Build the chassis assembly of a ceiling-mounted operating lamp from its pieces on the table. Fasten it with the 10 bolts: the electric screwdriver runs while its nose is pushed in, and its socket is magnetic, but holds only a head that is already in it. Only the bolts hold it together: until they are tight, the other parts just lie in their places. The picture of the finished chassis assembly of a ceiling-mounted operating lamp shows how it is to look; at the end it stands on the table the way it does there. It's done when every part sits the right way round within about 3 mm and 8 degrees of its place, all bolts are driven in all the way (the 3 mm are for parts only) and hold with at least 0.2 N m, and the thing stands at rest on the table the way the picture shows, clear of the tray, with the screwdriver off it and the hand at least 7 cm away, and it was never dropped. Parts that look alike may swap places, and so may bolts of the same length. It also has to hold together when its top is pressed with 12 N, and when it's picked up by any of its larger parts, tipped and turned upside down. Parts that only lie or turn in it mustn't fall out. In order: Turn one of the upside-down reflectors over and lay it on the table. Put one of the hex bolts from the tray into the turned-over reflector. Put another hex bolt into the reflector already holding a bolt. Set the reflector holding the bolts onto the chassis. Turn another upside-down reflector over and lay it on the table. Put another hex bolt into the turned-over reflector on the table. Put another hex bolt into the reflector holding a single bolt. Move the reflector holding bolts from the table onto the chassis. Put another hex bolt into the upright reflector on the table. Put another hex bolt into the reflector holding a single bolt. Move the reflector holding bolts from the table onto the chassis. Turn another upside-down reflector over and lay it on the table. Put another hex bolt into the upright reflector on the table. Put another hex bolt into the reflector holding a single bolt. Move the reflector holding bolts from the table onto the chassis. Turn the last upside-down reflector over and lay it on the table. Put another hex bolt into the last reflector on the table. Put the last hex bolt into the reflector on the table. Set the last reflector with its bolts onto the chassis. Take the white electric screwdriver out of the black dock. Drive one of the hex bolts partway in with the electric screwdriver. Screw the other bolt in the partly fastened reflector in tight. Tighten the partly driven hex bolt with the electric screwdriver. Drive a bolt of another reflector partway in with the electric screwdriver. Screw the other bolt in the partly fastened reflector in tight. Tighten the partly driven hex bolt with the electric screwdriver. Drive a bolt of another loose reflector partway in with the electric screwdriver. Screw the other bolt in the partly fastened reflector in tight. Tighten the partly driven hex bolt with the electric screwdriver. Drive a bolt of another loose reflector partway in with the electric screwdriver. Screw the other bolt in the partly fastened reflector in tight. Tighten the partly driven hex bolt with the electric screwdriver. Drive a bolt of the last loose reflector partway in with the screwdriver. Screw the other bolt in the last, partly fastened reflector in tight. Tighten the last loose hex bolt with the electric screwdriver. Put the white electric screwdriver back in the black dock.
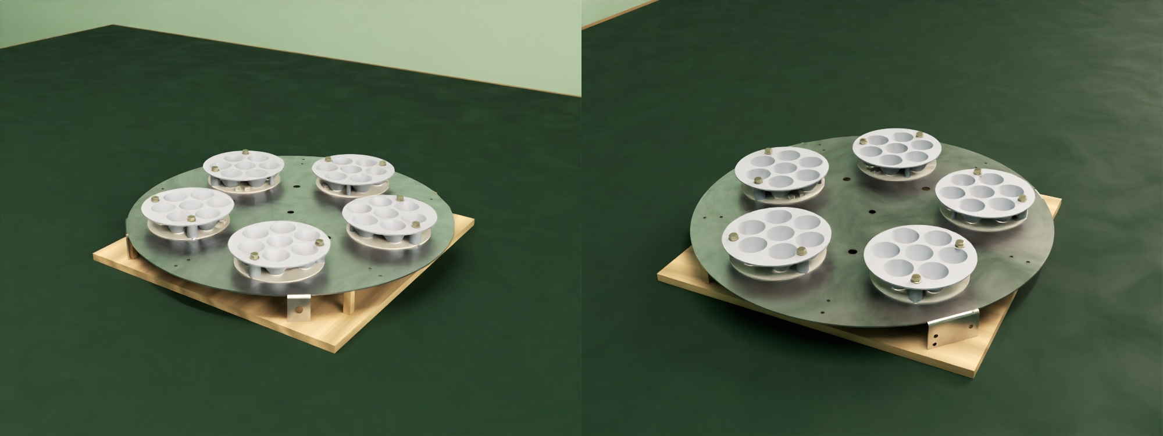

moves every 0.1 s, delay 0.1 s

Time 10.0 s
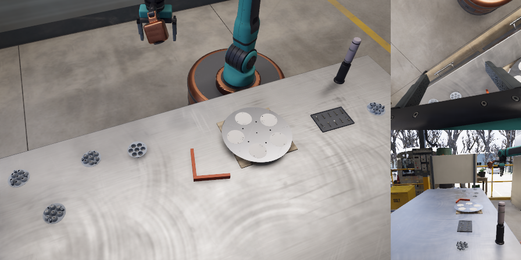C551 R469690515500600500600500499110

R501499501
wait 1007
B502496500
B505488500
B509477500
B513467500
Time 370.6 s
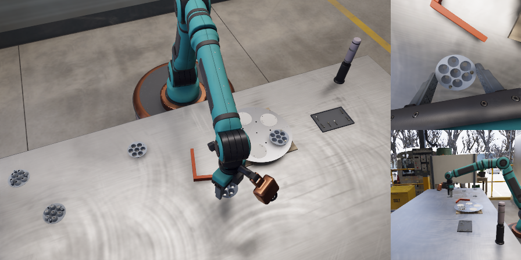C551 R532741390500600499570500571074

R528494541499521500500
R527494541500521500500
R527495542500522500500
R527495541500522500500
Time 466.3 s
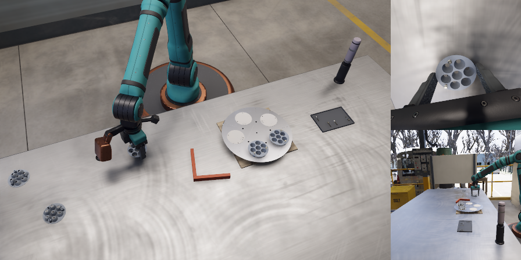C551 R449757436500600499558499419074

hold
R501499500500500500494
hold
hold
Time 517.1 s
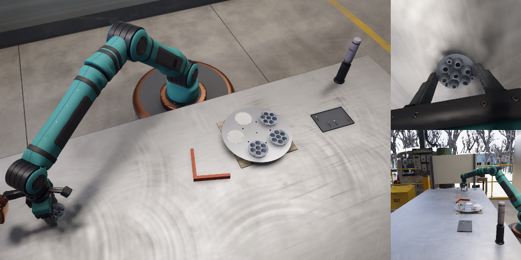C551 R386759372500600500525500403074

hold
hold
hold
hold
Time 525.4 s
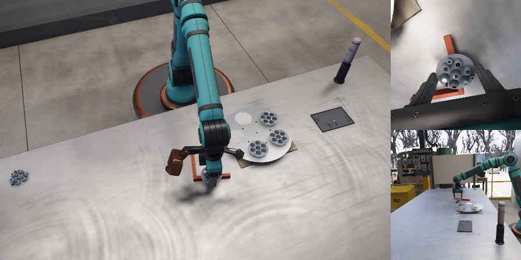C551 R518753406500600499510499401074

R500503501500500497500
R500502501500500493500
R500502501501500488500
R500502501502500484500
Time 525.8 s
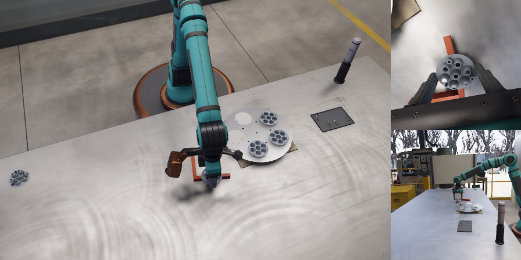C551 R518754406507600500510499401075

R500502501502500482500
R500501501502500481500
R500501501502500481500
R500500500502500481500
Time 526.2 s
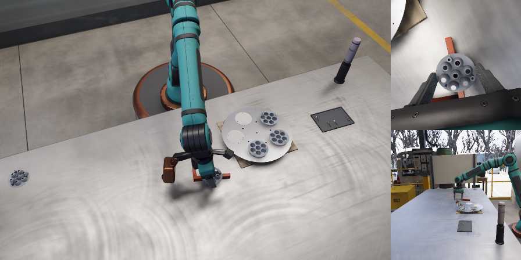C551 R519755406529596503510499401075

R500500500501500481500
R500500500501501482500
R500499501501501486500
R499498501501500491500
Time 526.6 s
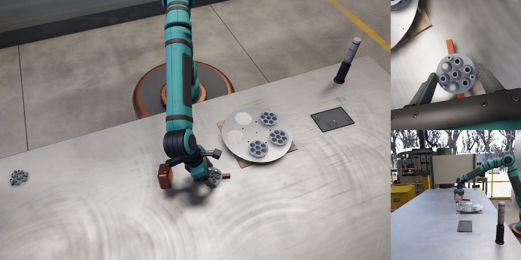C551 R519755405549587504510499400075

R499490500500500497500
R498481499500500502500
R496480494499500508500
R493487489499500514500
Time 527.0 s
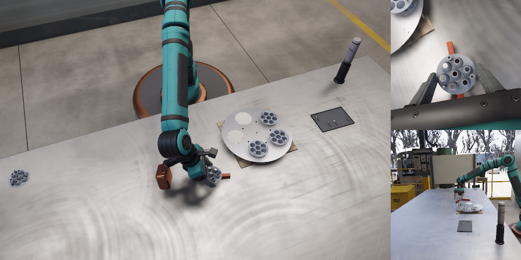C551 R518750405549587504509499400074

R491493483498500518500
R489496481498500521500
R488495480498500522500
R488495480498500522500
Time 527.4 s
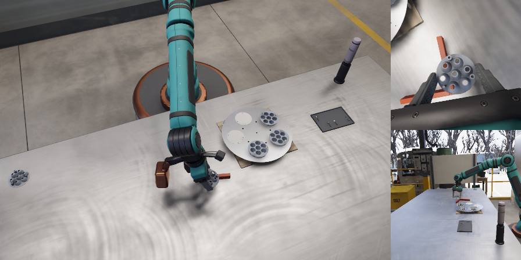C551 R514748398527596502510499400074

R488495480498500522500
R488495481497500522500
R489495481497500523500
R489495481498500523500
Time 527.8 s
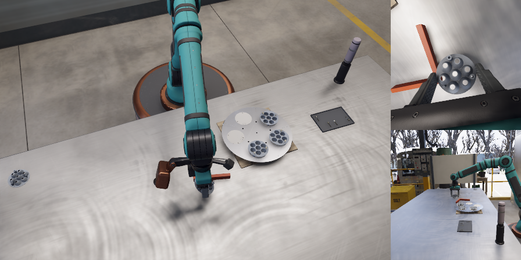C551 R510747391500600499510499400074

R489497482498500522500
R490498483498500522500
R491500486498500522500
R491501486498500522500
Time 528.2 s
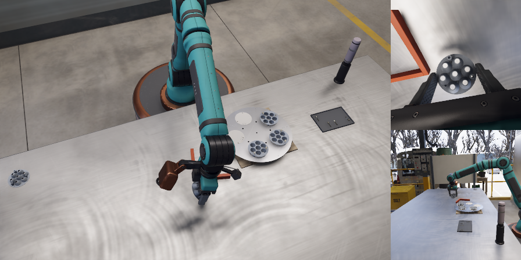C551 R507747385473596497510500400074

R492501486498499522500
R491502486498499522500
R492501485497500522500
R491500486497500522500
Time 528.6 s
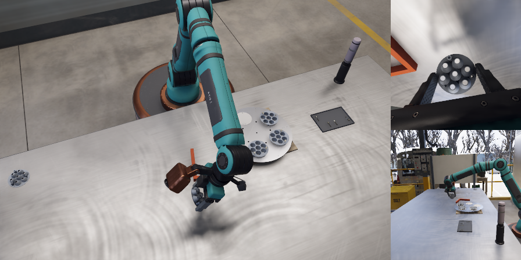C551 R504748379449586494511500401074

R492499486498500522500
R492499486498500523500
R492500486498500523500
R492499486498500522500
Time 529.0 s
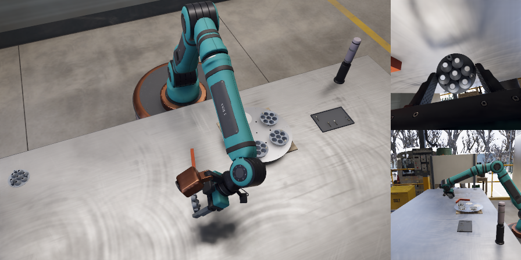C551 R501748374427568492510500401074

R493499488498500520500
R494499489498500518500
R495502492498500514500
R497506495499500510500
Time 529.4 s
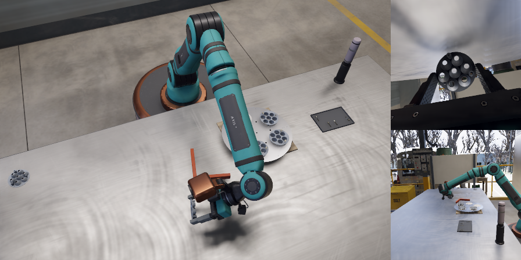C551 R499748369414550491510500401074

R499507498
R502506499500500500500
R505504500500500497500
R509503501500499495500
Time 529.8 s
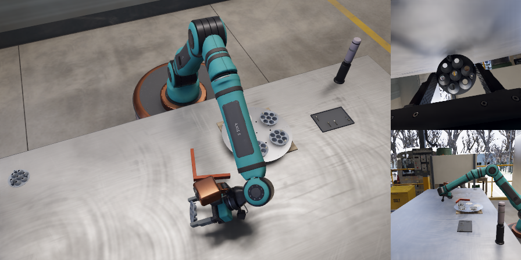C551 R500750369412547491510500401075

R513503502500499494500
R515502502501500492500
R516502502501500488500
R516502502501500484500
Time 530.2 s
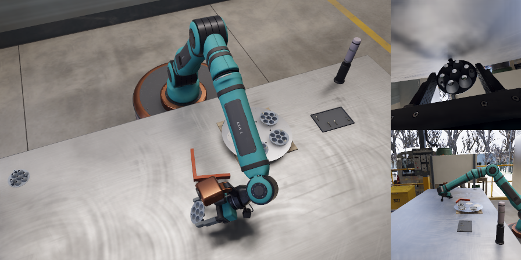C551 R505752369417554491511500401075

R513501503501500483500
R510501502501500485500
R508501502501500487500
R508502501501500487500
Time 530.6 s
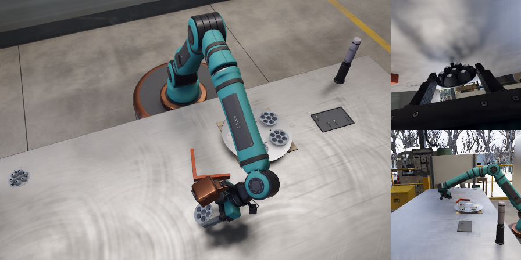C551 R510752369428569492511500401075

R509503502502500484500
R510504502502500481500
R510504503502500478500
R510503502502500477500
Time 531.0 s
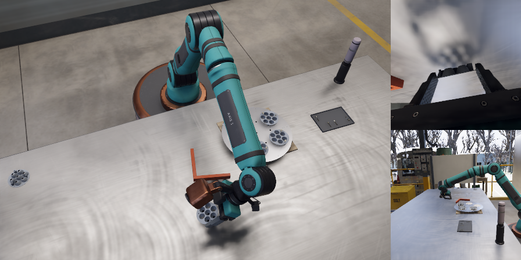C551 R513754370444583494511500401075

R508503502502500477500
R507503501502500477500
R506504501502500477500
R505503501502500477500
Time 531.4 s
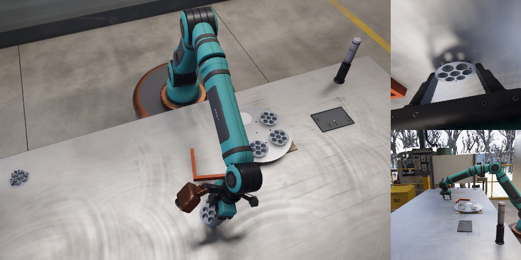C551 R516756370466594496510500401075

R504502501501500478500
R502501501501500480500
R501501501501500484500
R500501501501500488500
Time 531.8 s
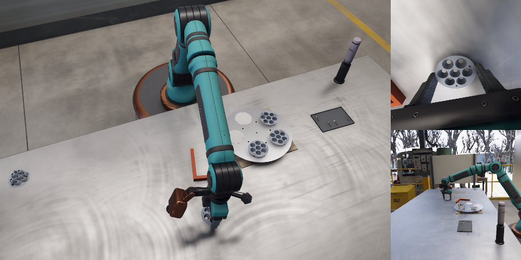C551 R518757370494600498510499401075

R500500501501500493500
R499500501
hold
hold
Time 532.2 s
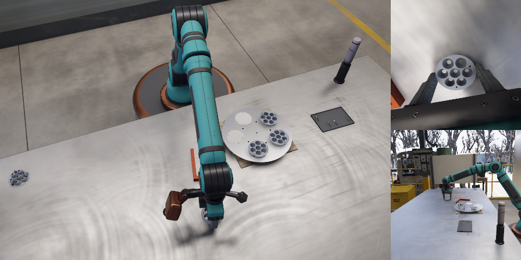C551 R518757370500600499510499401074

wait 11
R499500501500500500514
R499500501500500500512
hold
hold
hold
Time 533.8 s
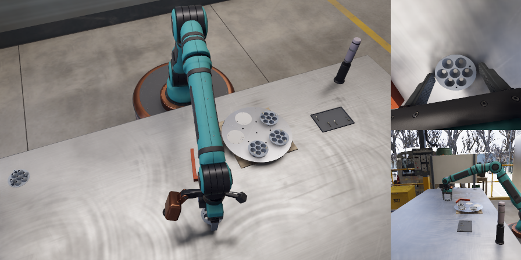C551 R518757370500600499510499401086

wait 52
R499497501
R499492501
R500484501
R502474502500499500500
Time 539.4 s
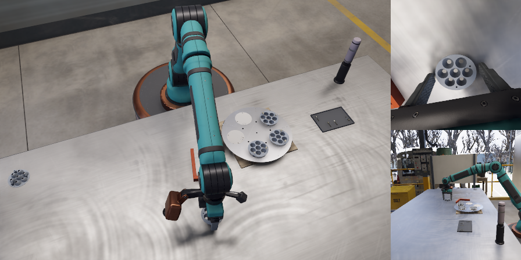C551 R518756370500600499510499401086

R508468507500497499495
R523473517500492498500
R538482528501486496496
R547490534501483495500
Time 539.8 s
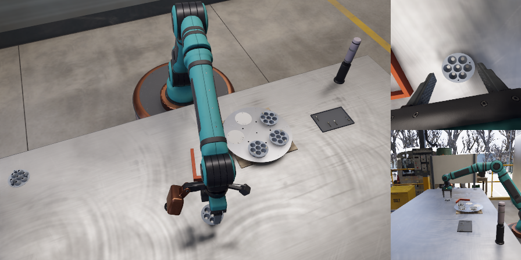C551 R523747374502600499516499401078

R550495537502482495495
R550497538502482495500
R551498538502481495496
R552498538502481495500
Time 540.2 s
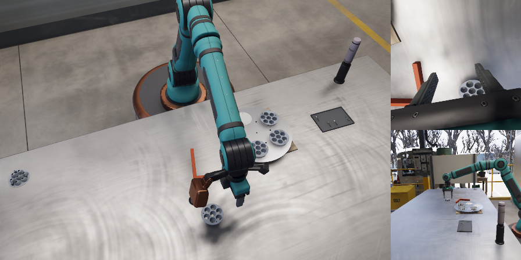C551 R540746387507600503538500407069

R551497538502481495496
R551498539503482495500
R551498539503482495496
R551498539504482495500
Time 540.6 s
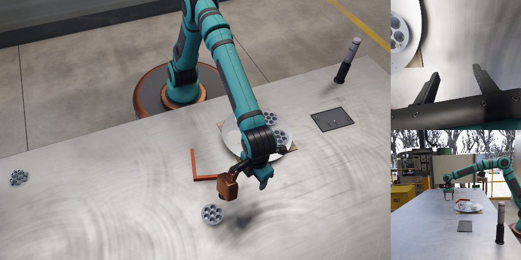C551 R559745400511599507558500419061

R552498539504481495496
R551498538504481496500
R550498538504481496496
R550499538504482496500
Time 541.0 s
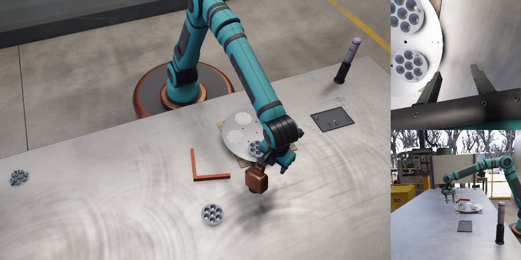C551 R577745414513598515576500435053

R550499539505482496496
R549498539505482497500
R549497538505481497496
R549497538505481497500
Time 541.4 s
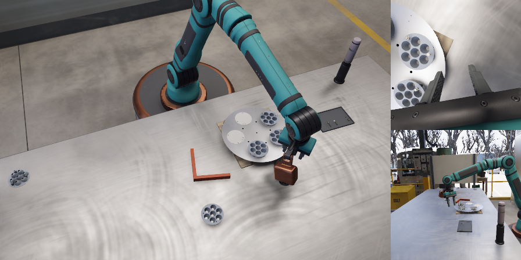C551 R595745427512597523589500454045

R550497538505482497496
R549497538505482498500
R549497538506482498496
R548498538506482498500
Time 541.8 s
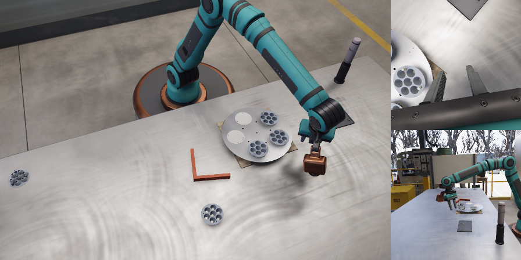C551 R613745441508595531597500475037

R548499538506482499496
R548499538505481499500
R548498537505481499495
R548498537506482500500
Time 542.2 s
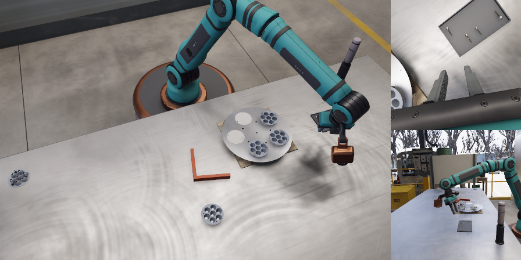C551 R631745454501592538600500499028

R548497537506482500496
R549498538506482501500
R547499537505482500500
R540506532504485501500
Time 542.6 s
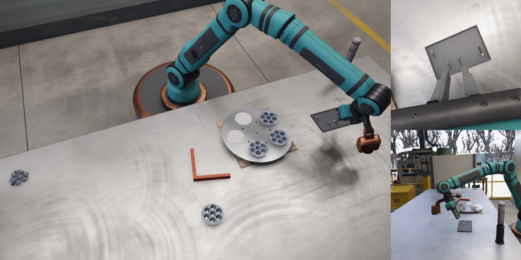C551 R648745468490590543598500522024

R530514524504489500500
R517520514503493500500
R507521507501497500503
R501515503
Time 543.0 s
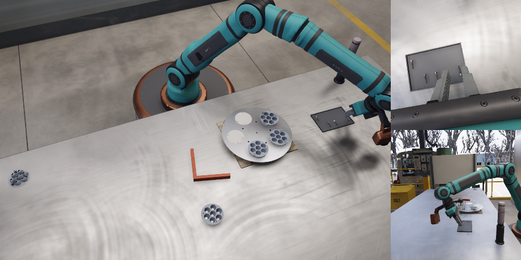C551 R659750475484588545594500535024

R500508501500501500496
R500503500
R500501500
hold
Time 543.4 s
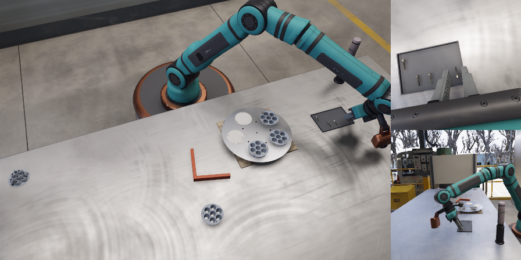C551 R659754475484588545594500534022

R499499501
hold
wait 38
R499498501500500500490
R499500501
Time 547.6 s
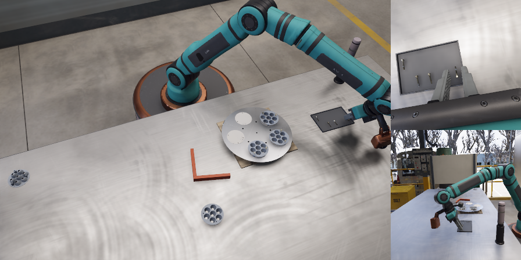C551 R659754475484588545594500534022

R498502500
R498503500
R499503500
R499501501500502500500
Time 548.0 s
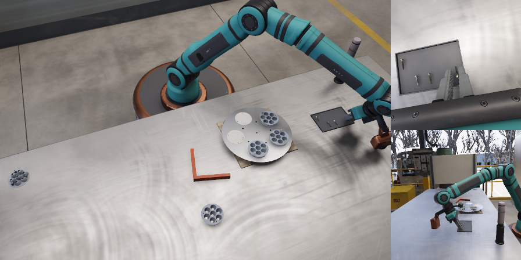C551 R659755475484588545594500534012

R498500501500505500500
R497498501499508499500
R497498501499508499500
R497499501500506500500
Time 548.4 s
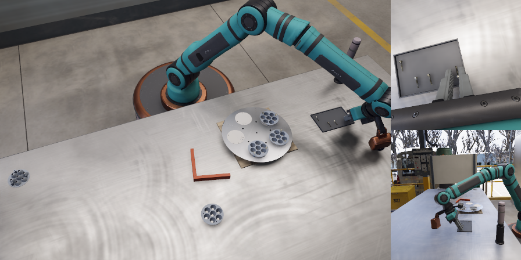C551 R658756475487588546596499528012

R498500501500503500500
R499501500
R499502501
hold
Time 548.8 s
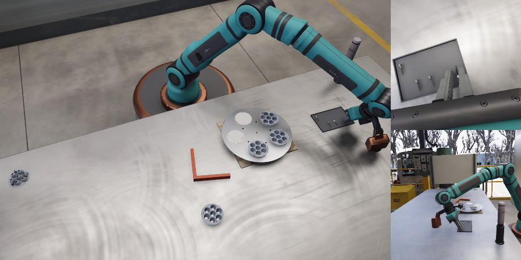C551 R658756475489588547597500524012

hold
R499500501500500500488
hold
hold
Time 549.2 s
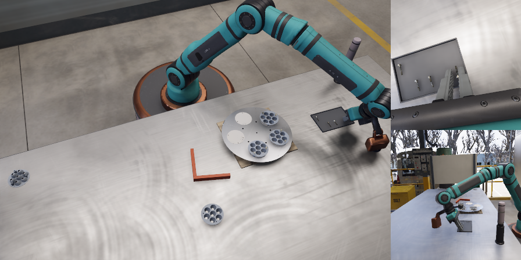C551 R658757475489588547597499524006

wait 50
R500499501
R499495501
R498488500
R492479497498501500500
R485472491496503499500
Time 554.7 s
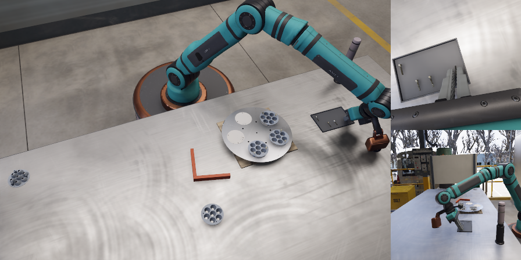C551 R657755475489588547597500524006

R473476481492507499500
R461486471488511499500
R452494464485513499500
R448497461484514500500
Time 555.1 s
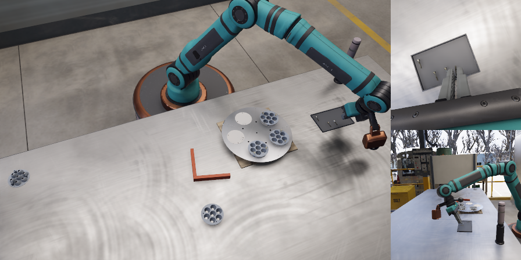C551 R647748467494592538599500515006

R447498460484514500500
R447498460483514501500
R447499460483514502500
R447498460483514503500
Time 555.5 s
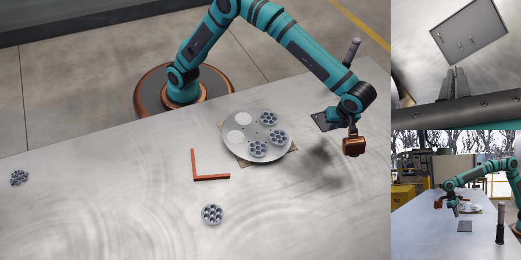C551 R629748453499598521600501497006

R446499460484514504500
R445497460484514504500
R444497460484514505500
R444496460484514506500
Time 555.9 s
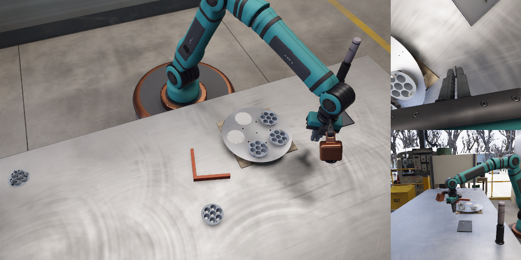C551 R610747438497600502598503479006

R444497460485514507500
R443497461485515507500
R443497461485515508500
R443497462486515508500
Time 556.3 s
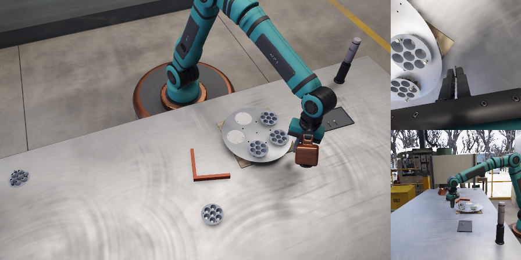C551 R593747425490599487593504463006

R443497462486515509500
R443497462486514510500
R443496463487514511500
R443496464487515511500
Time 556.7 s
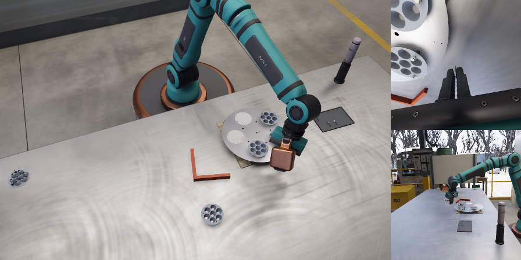C551 R571746410475593473583505444006

R443496463488515511500
R442497462488515512500
R442496462489515513500
R442495463489516513500
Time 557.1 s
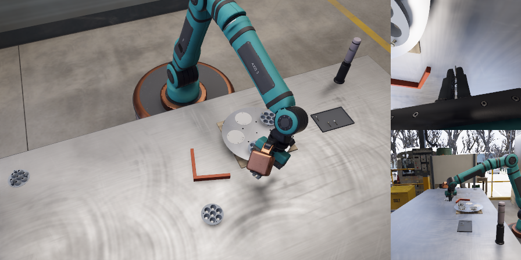C551 R550745396458584466570506429006

R442494464490516513500
R442495465490516514500
R442495465491515514500
R443495466491515515500
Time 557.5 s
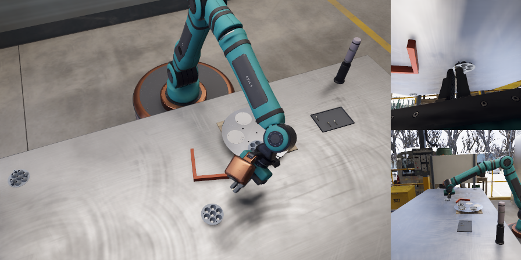C551 R530744383440572467554507416006

R448499470493514513500
R457506475494512512500
R471514483496508508500
R485520491
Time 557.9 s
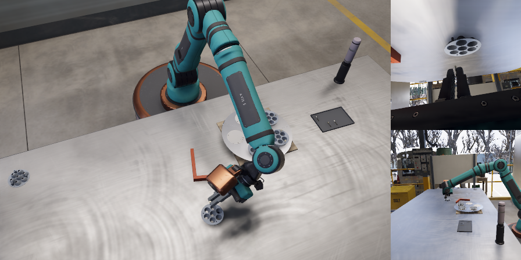C551 R513745373425560472539506408006

R495517498
R499511501
R499505501
R499502500
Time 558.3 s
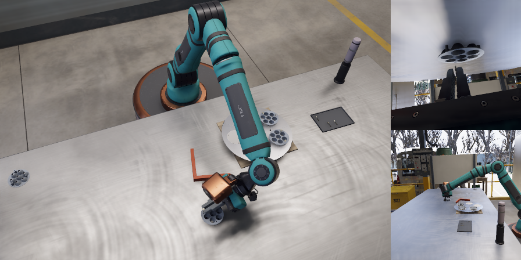C551 R511751371423558473537506407006

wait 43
R499499501
hold
hold
R499500501
